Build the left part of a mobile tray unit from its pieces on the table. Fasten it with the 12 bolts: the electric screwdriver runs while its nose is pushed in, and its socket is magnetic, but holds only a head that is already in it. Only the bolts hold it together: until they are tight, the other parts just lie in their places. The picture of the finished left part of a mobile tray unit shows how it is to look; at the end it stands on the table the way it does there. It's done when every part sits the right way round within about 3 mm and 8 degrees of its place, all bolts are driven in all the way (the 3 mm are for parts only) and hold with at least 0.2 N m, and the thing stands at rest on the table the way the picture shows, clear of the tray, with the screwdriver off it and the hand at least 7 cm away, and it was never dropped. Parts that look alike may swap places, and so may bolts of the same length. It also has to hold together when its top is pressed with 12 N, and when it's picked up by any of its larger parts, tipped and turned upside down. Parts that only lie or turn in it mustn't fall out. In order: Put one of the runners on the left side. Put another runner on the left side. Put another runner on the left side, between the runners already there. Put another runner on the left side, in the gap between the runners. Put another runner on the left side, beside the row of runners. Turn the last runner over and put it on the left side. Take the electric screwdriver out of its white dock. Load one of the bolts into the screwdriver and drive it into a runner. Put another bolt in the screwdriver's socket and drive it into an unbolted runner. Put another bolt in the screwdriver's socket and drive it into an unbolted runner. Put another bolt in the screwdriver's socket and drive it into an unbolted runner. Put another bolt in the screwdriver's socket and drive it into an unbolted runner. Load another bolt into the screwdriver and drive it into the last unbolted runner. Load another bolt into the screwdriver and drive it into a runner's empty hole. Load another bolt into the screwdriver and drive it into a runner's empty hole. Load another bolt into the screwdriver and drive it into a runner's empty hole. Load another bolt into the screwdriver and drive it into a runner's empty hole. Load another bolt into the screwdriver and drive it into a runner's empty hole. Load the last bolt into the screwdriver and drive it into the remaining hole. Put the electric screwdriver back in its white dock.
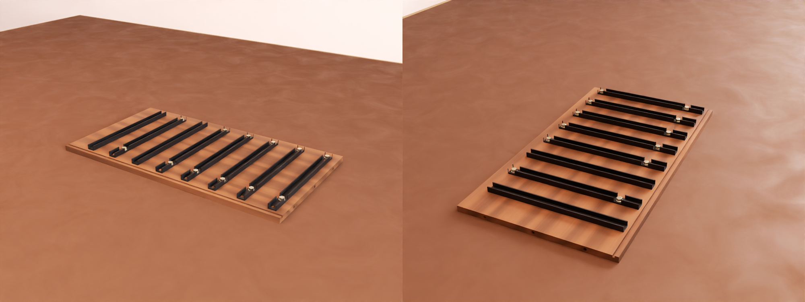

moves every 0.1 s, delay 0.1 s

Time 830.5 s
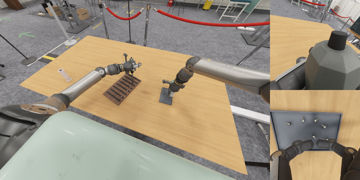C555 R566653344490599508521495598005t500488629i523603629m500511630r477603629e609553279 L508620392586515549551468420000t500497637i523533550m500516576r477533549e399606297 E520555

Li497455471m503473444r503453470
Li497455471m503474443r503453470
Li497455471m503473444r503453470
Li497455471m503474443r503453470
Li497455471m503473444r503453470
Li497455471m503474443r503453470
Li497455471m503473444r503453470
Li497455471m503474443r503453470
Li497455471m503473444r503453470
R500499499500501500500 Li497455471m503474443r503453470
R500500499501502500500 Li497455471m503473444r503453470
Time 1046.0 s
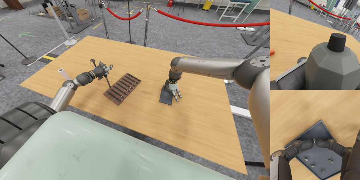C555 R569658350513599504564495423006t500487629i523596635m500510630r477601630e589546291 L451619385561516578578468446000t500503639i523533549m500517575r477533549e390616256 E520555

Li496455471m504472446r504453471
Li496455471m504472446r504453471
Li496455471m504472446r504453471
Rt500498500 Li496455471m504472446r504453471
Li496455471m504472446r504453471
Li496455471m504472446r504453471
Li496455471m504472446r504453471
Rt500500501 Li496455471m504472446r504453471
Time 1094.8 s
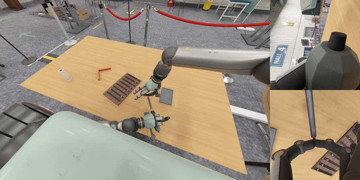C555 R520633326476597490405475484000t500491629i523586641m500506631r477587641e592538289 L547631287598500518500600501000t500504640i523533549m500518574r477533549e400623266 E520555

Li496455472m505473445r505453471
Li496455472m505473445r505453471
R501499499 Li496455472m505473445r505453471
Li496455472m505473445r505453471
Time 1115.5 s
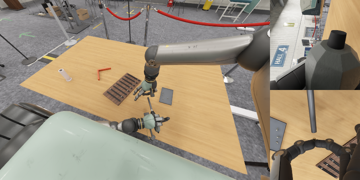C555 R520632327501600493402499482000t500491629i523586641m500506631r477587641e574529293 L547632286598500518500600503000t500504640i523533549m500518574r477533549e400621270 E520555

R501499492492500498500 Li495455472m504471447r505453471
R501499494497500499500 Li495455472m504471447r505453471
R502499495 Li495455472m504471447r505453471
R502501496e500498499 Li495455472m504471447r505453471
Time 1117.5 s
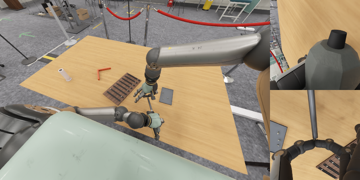C555 R520632323500600496402500482000t500491628i523586641m500506631r477587641e578528292 L543645285573567516434575490000t500504640i523533549m500518574r477533549e414621289 E520555

L494508500498501515500i495455472m504471447r505453471e556487543
L494507502498500514500i495455472m504471447r505453471e555484539
L496506503499500510500i495455472m504471447r505453471e539487527
R500499499 L498502503499500506500i495455472m504471447r505453471
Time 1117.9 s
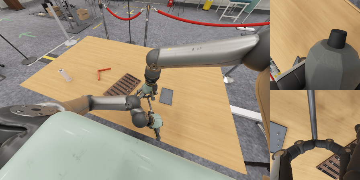C555 R520633323500600496402500482000t500491629i523586641m500506631r477587641e577528292 L540648285559579514422561489000t500504640i523533549m500518574r477533549e433617304 E520555

R499500502 Li495455472m504471447r505453471
R499500505 Li495455472m504471447r505453471
R499499508 Li495455472m504471447r505453471
R498499509 Li495455472m504471447r505453471
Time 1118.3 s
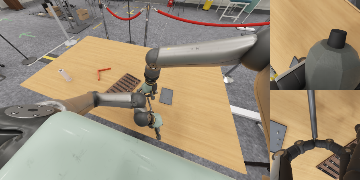C555 R520633324500600496402500482000t500491629i523586641m500506631r477587641e576529292 L539649285556582513419557488000t500504640i523533549m500518574r477533549e438615308 E520555

R499499506 Li495455472m504471447r505453471
Li495455472m504471447r505453471
Li495455472m504471447r505453471
Li495455472m504471447r505453471
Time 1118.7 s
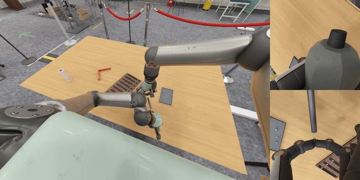C555 R519633327500600496402500482000t500491629i523586641m500506631r477587641e575529292 L539649285556582513419557488000t500504640i523533549m500518574r477533549e438614308 E520555

R500499499 Li495455472m504471447r505453471
Li495455472m504471447r505453471
Li495455472m504471447r505453471
Li495455472m504471447r505453471
Li495455472m504471447r505453471
Li495455472m504471447r505453471
Li495455472m504471447r505453471
Li495455472m504471447r505453471
Li495455472m504471447r505453471
Li495455472m504471447r505453471
Li495455472m504471447r505453471
Li495455472m504471447r505453471
Li495455472m504471447r505453471
Li495455472m504471447r505453471
Li495455472m504471447r505453471
Li495455472m504471447r505453471
Li495455472m504471447r505453471
Li495455472m504471447r505453471
Li495455472m504471447r505453471
Li495455472m504471447r505453471
Li495455472m504471447r505453471
Li495455472m504471447r505453471
Li495455472m504471447r505453471
Li495455472m504471447r505453471
Li495455472m504471447r505453471
Li495455472m504471447r505453471
Li495455472m504471447r505453471
Li495455472m504471447r505453471
Li495455472m504471447r505453471
Li495455472m504471447r505453471
Li495455472m504471447r505453471
Li495455472m504471447r505453471
Li495455472m504471447r505453471
Li495455472m504471447r505453471
Li495455472m504471447r505453471
Li495455472m504471447r505453471
Li495455472m504471447r505453471
Li495455472m504471447r505453471
Li495455472m504471447r505453471
Li495455472m504471447r505453471
Li495455472m504471447r505453471
Li495455472m504471447r505453471
Li495455472m504471447r505453471
R500499497498500499500 Li495455472m504471447r505453471
R500498495494499499500 Li495455472m504471447r505453471
R500497493491499499500 Li495455472m504471447r505453471
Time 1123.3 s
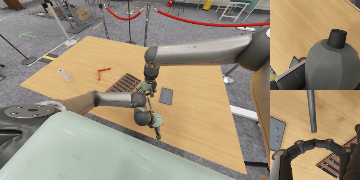C555 R519633327501600495402500482000t500491629i523586641m500506631r477587641e574529293 L539649286556582513419557488000t500504640i523533549m500518574r477533549e438614308 E520555

R501498492491499498500 Li495455472m504471447r505453471
R501498492493499498500 Li495455472m504471447r505453471
R501499494 Li495455472m504471447r505453471
R501500496 Li495455472m504471447r505453471
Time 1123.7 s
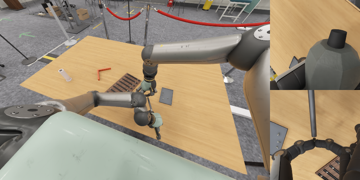C555 R520632324503599484402500480000t500491629i523586641m500506631r477587641e570529293 L539649285556582513419557488000t500504640i523533549m500518574r477533549e439614308 E520555

R501501496 Li495455472m504471447r505453471
R500502496 Li495455472m504471447r505453471
R500503496502500501500 Li495455472m504471447r505453471
R501502496504500501500 L502497501501501496500i495455472m504471447r505453471
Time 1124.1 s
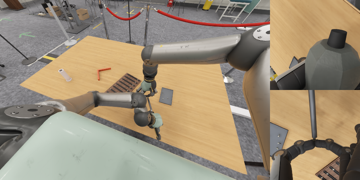C555 R520633323504598483402500480000t500491628i523586641m500506631r477587641e570530294 L539649285556582513419557488000t500504640i523533549m500518574r477533549e439615308 E520555

R501501496505500501500 L504495500501501491500i495455472m504471447r505453471
R500500497507500501500 L504493500501501488500i495455472m504471447r505453471e447511473
R500498497508500501500 L504491501502501487500i495455472m504471447r505453471e448510467
R501497497508500502500 L504491502502501486500i495455472m504471447r505453471e452509462
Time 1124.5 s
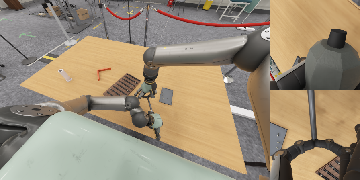C555 R520634323502599490402500480000t500491629i523586641m500506631r477587641e574530293 L541648285564576514425565489000t500504640i523533549m500518574r477533549e426618301 E520555

R501498497505500501500 L505491502503501485500i495455472m504471447r505453471e459507460
L505490503504501482500i495455472m504471447r505453471
R499499498 L505489503504500480500i495455472m504471447r505453471
L505489503504500480500i495455472m504471447r505453471
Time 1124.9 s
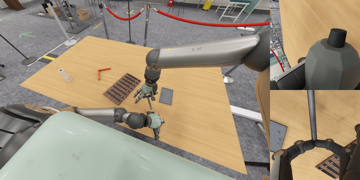C555 R520633323501600498402500480000t500491629i523586641m500506631r477587641e578529292 L544644286578560516440580493000t500504640i523533549m500518574r477533549e410621285 E520555

R500499497 L504489502504501480500i495455472m504471447r505453471
R501499496 L503489501504501480500i495455472m504471447r505453471
L502488501504501480500i495455472m504471447r505453471
L501487501504502480500i495455472m504471447r505453471
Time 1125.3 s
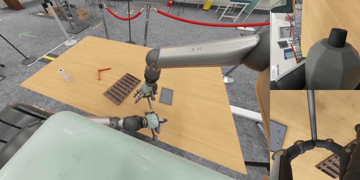C555 R520633323501600497402500480000t500491628i523586641m500506631r477587641e578529292 L546639286592534519466594498000t500504640i523533549m500518574r477533549e402621275 E520555

Rm500496498 L500488501504501481500i495455472m504471447r505453471
L500488501503501481500i495455472m504471447r505453471
L500491500502501486500i495455472m504471447r505453471
R501500499 Li495455472m504471447r505453471
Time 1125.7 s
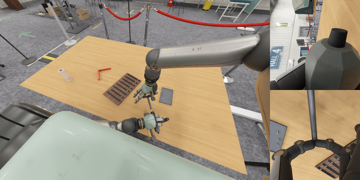C555 R520633323501600498402500480000t500492628i523586641m500506631r477587641e578529292 L547634286598506519494600503000t500504640i523533549m500518574r477533549e400621271 E520555

R500499502 L500498501501501499500i495455472m504471447r505453471
R500499505 Li495455472m504471447r505453471
R499498508 Li495455472m504471447r505453471
R498498510t500501500m500495497 Li495455472m504471447r505453471
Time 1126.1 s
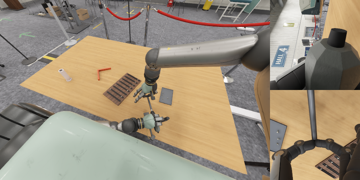C555 R520633324501600497402500480000t500492628i523586641m500506631r477587641e577529292 L546633287598500518499600505000t500504640i523533549m500518574r477533549e400621271 E520555

R499498507 L500499498i495455472m504471447r505453471
Li495455472m504471447r505453471
R500499499 Li495455472m504471447r505453471
R500499499501500501500 Li495455472m504471447r505453471
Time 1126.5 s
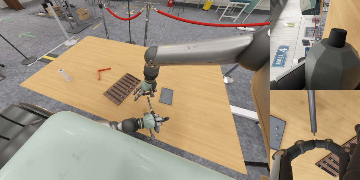C555 R520632327501600497402500480000t500492628i523586641m500504630r477587641e575529292 L546633287598500518499600505000t500504640i523533549m500518574r477533549e400621271 E520555

Li495455472m504471447r505453471
Li495455472m504471447r505453471
Li495455472m504471447r505453471
Li495455472m504471447r505453471
Li495455472m504471447r505453471
Li495455472m504471447r505453471
Li495455472m504471447r505453471
Li495455472m504471447r505453471
Li495455472m504471447r505453471
Li495455472m504471447r505453471
Li495455472m504471447r505453471
Li495455472m504471447r505453471
Li495455472m504471447r505453471
Li495455472m504471447r505453471
Li495455472m504471447r505453471
Li495455472m504471447r505453471
Li495455472m504471447r505453471
Li495455472m504471447r505453471
Li495455472m504471447r505453471
Li495455472m504471447r505453471
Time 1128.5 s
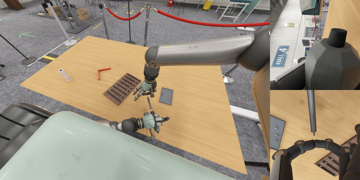C555 R519632327500600498402500480000t500492628i523586641m500504630r477587641e576529292 L546633287598500518499600505000t500504640i523533549m500518574r477533549e400621271 E520555

Li495455472m504471447r505453471
Li495455472m504471447r505453471
Li495455472m504471447r505453471
Li495455472m504471447r505453471
Li495455472m504471447r505453471
Li495455472m504471447r505453471
Li495455472m504471447r505453471
Li495455472m504471447r505453471
Li495455472m504471447r505453471
Li495455472m504471447r505453471
Li495455472m504471447r505453471
Li495455472m504471447r505453471
Li495455472m504471447r505453471
Li495455472m504471447r505453471
Li495455472m504471447r505453471
Li495455472m504471447r505453471
Li495455472m504471447r505453471
Li495455472m504471447r505453471
Li495455472m504471447r505453471
Li495455472m504471447r505453471
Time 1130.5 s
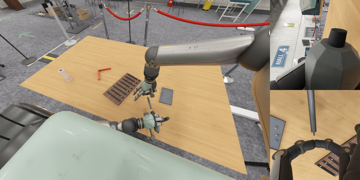C555 R519632327500600498402500480000t500492628i523586641m500504630r477587641e576529292 L546633287598500518499600505000t500504640i523533549m500518574r477533549e400621271 E520555

Li495455472m504471447r505453471
Li495455472m504471447r505453471
Li495455472m504471447r505453471
Li495455472m504471447r505453471
Li495455472m504471447r505453471
Li495455472m504471447r505453471
Li495455472m504471447r505453471
Li495455472m504471447r505453471
Li495455472m504471447r505453471
Li495455472m504471447r505453471
Li495455472m504471447r505453471
Li495455472m504471447r505453471
Li495455472m504471447r505453471
Li495455472m504471447r505453471
Li495455472m504471447r505453471
Li495455472m504471447r505453471
Li495455472m504471447r505453471
Li495455472m504471447r505453471
Li495455472m504471447r505453471
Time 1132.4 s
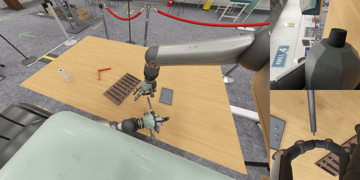C555 R519632327500600498402500480000t500492628i523586641m500504630r477587641e576529292 L546633287598500518499600505000t500504640i523533549m500518574r477533549e400621271 E520555

Li495455472m504471447r505453471
Li495455472m504471447r505453471
Li495455472m504471447r505453471
Li495455472m504471447r505453471
Li495455472m504471447r505453471
Li495455472m504471447r505453471
Li495455472m504471447r505453471
Li495455472m504471447r505453471
Li495455472m504471447r505453471
Li495455472m504471447r505453471
Li495455472m504471447r505453471
Li495455472m504471447r505453471
Li495455472m504471447r505453471
Li495455472m504471447r505453471
Li495455472m504471447r505453471
Li495455472m504471447r505453471
Li495455472m504471447r505453471
Li495455472m504471447r505453471
Li495455472m504471447r505453471
Li495455472m504471447r505453471
Li495455472m504471447r505453471
Li495455472m504471447r505453471
Li495455472m504471447r505453471
Li495455472m504471447r505453471
Li495455472m504471447r505453471
Li495455472m504471447r505453471
Li495455472m504471447r505453471
Li495455472m504471447r505453471
Li495455472m504471447r505453471
Li495455472m504471447r505453471
Li495455472m504471447r505453471
Li495455472m504471447r505453471
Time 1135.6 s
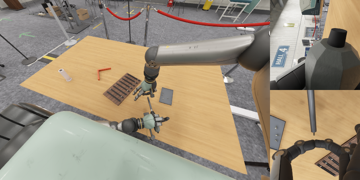C555 R519632327500600498402500480000t500492628i523586641m500504630r477587641e576529292 L546633287598500518499600505000t500504640i523533549m500518574r477533549e400621271 E520555

Li495455472m504471447r505453471
Li495455472m504471447r505453471
Li495455472m505471447r505453471
Li495455472m505471447r505453471
Li495455472m505471447r505453471
Li495455472m505471447r505453471
Li495455472m505471447r505453471
Li495455472m505471447r505453471
Li495455472m505471447r505453471
Li495455472m505471447r505453471
Li495455472m505471447r505453471
Li495455472m505471447r505453471
Li495455472m505471447r505453471
Li495455472m505471447r505453471
Li495455472m505471447r505453471
Li495455472m505471447r505453471
Li495455472m505471447r505453471
Li495455472m505471447r505453471
Li495455472m505471447r505453471
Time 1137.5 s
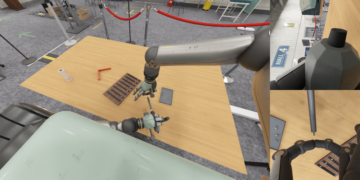C555 R519632327500600498402500480000t500492628i523586641m500504630r477587641e576529292 L546633287598500518499600505000t500504640i523533549m500518574r477533549e400621271 E520555

Li495455472m505471447r505453471
Li495455472m505471447r505453471
Li495455472m505471447r505453471
Li495455472m505471447r505453471
Li495455472m505471447r505453471
Li495455472m505471447r505453471
Li495455472m505471447r505453471
Li495455472m505471447r505453471
Li495455472m505471447r505453471
Li495455472m505471447r505453471
Li495455472m505471447r505453471
Li495455472m505471447r505453471
Li495455472m505471447r505453471
R500499502 Li495455472m505471447r505453471
R499499508 Li495455472m505471447r505453471
R499497513500496499500i500502499m500498498r500502499 Li495455472m505471447r505453471
R501492516500492499500t500498500i500508495m500502499r500508495 Li495455472m505471447r505453471
R504487516500486499500t500496501i500514491m500505500r500513491 Li495455472m505471447r505453471
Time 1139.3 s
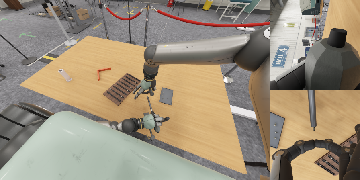C555 R519632331501600498402500478000t500492628i523586640m500504630r477587641e573529293 L546633287598500518499600505000t500504640i523533549m500518574r477533549e400621271 E520555

R508483513500479499500t500495501i500514490m500506500r500512491e492483496 Li495455472m505471447r505453471
R512481507501473499500r500509493 Li495455472m505471447r505453471
R515483501501469499500 Li495455472m505471447r505453471
R515487498500467499500 Li495455472m505471447r505453471
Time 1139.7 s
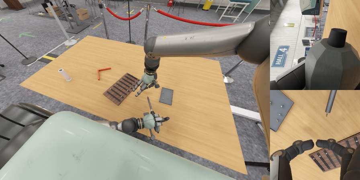C555 R522625337503600498413502450004t500488629i523601630m500510630r477601631e570522291 L546632287598500518499600505000t500504640i523533549m500518574r477533549e400621271 E520555

R516491498500466498500 Li495455472m505471447r505453471
R516494498500466498500e501483493 Li495455472m505471447r505453471
R516497497500466498500 Li495455472m505471447r505453471
R516498497501466498500 Li495455472m505471447r505453471
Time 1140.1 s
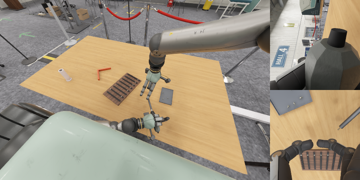C555 R529621337505600500449503414006t500487629i523602630m500511630r477602630e572514288 L546632287598500518499600505000t500504640i523533549m500518574r477533549e400621271 E520555

R516501497501466498500 Li495455472m505471447r505453471
R516503497500466499500 Li495455472m505471447r505453471
R515505496500466499500 Li495455472m505471447r505453471
R515506496500466498500 L499495501498499500500i495455472m505471447r505453471
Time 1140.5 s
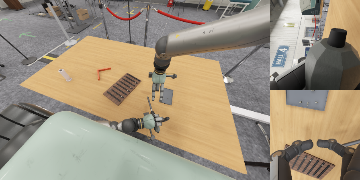C555 R535622336507600504498504400006t500487629i523602630m500511630r477602630e574510286 L546633287598500518499600505000t500504640i523533549m500518574r477533549e400621271 E520555

R515508495500467498500e513503498 L496489505494498498500i495455472m505471447r505453471
R515510496500466499500e521511499 L491480514488497496500i495455472m505471447r505453471
R516512497500467499500e523515500 L486471524483495493500i495455472m505471447r505453471
R515513497501467498500e521515500 L478463536478493490500i495455472m505471447r505453471
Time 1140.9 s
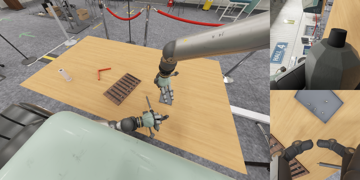C555 R542626335506600507548504412006t500487629i523602630m500511630r477602630e580510284 L544628290598498521503600495000t500504640i523533549m500518574r477533549e398620271 E520555

R514516496501466498500e521516500 L471457547473491488500i495455472m505471447r505453471
R514520495500466498500 L465458554470491488500i495455472m505471447r505453471
R515524495500466498500e516517500 L460460559469490487500i495455472m505471447r505453471
R514528496500468499500e521527501 L456466563470490487500i495455472m505471447r505453471
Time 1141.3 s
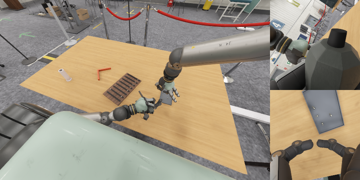C555 R548633334504599510584502446006t500487629i523602630m500511630r477602630e588516284 L532611310594492534522588459000t500504640i523533549m500518574r477533549e389612274 E520555

R512533495500471499500e522534502 L454472567470490486500i495455472m505471447r505453471
R510531496501478499500e517533502 L452479570469490486500i495455472m505471447r505453471
R507527496501485499500 L450486572469490487500i495455472m505471447r505453471
R504519497501491500500 L448494574470490487500i495455472m505471447r505453471
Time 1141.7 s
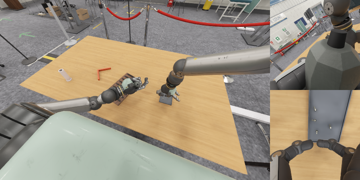C555 R553646333501599511599500485006t500487629i523602630m500511630r477602630e596529285 L512599339586493551545555430000t500504640i523533549m500518574r477533549e377594280 E520555

R501511498500496500500 L447503574470490487500i495455472m505471447r505453471
R501505499 L446512573469490487500i495455472m505471447r505453471
R500502499 L445519570469490487500i495455472m505471447r505453471
L447526563472490488500i495455472m505471447r505453471e501495507
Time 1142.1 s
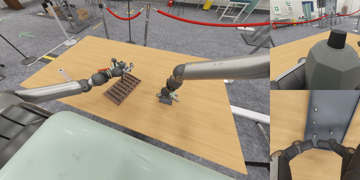C555 R554652332501599511600500494006t500487629i523602630m500511630r477602630e597533285 L488601372578502563562510422000t500504640i523533549m500518574r477533549e371579285 E520555

L455529549477492490500i495455472m505471447r505453471
L466528535482494493500i495455472m505471447r505453471
L478524523488496496500i495455472m505471447r505453471
L490518511493498499500i495455472m505471447r505453471e508517500
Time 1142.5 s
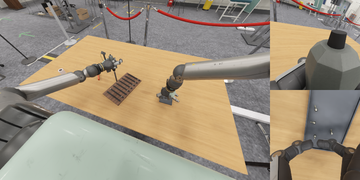C555 R554652332501599512600500494006t500487629i523602630m500511630r477602630e597533285 L469611393572512568569476432000t500504640i523533549m500518574r477533549e372579286 E520555

L497511503i495455472m505471447r505453471
L500504499499499501500i495455472m505471447r505453471
L501500499i495455472m505471447r505453471
Li495455472m505471447r505453471
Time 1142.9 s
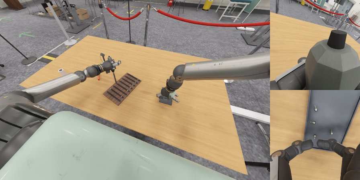C555 R554653332501599512600500494006t500487629i523602630m500511630r477602630e597533285 L465619398571516569570468436000t500504640i523533549m500518574r477533549e375585286 E520555

Li495455472m505471447r505453471
Li495455472m505471447r505453471
Li495455472m505471447r505453471
Li495455472m505471447r505453471
L500498498499500500500i495455472m505471447r505453471
Li495455472m505471447r505453471
Li495455472m505471447r505453471
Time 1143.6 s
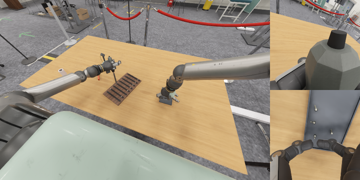C555 R554653332501599512600500494006t500487629i523602630m500511630r477602630e597533285 L465619398570516569570468436000t500504640i523533549m500518574r477533549e375585286 E520555

Li495455472m505471447r505453471
Li495455472m505471447r505453471
Li495455472m505471447r505453471
Li495455472m505471447r505453471
Li495455472m505471447r505453471
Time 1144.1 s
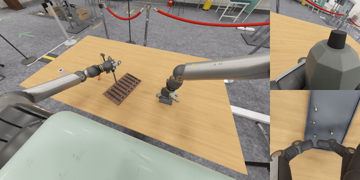C555 R554653332501599512600500494006t500487629i523602630m500511630r477602630e597533285 L465619398570516569570468436000t500504640i523533549m500518574r477533549e375585286 E520555

Li495455472m505471447r505453471
Li495455472m505471447r505453471
Li495455472m505471447r505453471
Li495455472m505471447r505453471
Li495455472m505471447r505453471
Li495455472m505471447r505453471
Li495455472m505471447r505453471
Li495455472m505471447r505453471
Li495455472m505471447r505453471
Li495455472m505471447r505453471
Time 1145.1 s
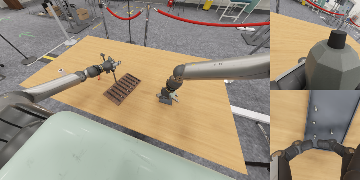C555 R554653332501599512600500494006t500487629i523602630m500511630r477602630e597533285 L465619398570516569570468436000t500504640i523533549m500518574r477533549e375585286 E520555

Li495455472m505471447r505453471
Li495455472m505471447r505453471
Li495455472m505471447r505453471
Li495455472m505471447r505453471
Li495455472m505471447r505453471
Li495455472m505471447r505453471
Li495455472m505471447r505453471
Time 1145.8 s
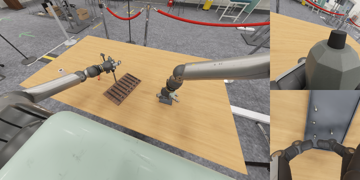C555 R554653332501599512600500494006t500487629i523602630m500511630r477602630e597533285 L465619398570516569570468436000t500504640i523533549m500518574r477533549e375585286 E520555

Li495455472m505471447r505453471
Li495455472m505471447r505453471
Li495455472m505471447r505453471
R500500498501499500500 Li495455472m505471447r505453471
R500501498501498500500e502506500 Li495455472m505471447r505453471
R501502498500497500500 Li495455472m505471447r505453471
R501503499500496500500e504509500 Li495455472m505471447r505453471
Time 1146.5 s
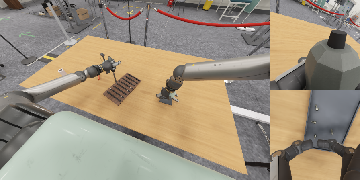C555 R554653332501599512600500495006t500487629i523602630m500511630r477602630e597533285 L465619398570516569570468436000t500504640i523533549m500518574r477533549e375585286 E520555

R501504499500495500500 Li495455472m505471447r505453471
R501505499500495500500e504511500 Li495455472m505471447r505453471
R501505499 Li495455472m505471447r505453471
R501505499501498500500e504512499 Li495455472m505471447r505453471
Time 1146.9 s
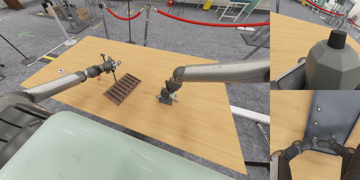C555 R554656332500599512600500503006t500487629i523602630m500511630r477602630e599538285 L465620398570516569570468436000t500504640i523533549m500518574r477533549e375585286 E520555

R501505499 Li495455472m505471447r505453471
R501504499e503511500 Li495455472m505471447r505453471
R501503499 Li495455472m505471447r505453471
R500504498 Li495455472m505471447r505453471
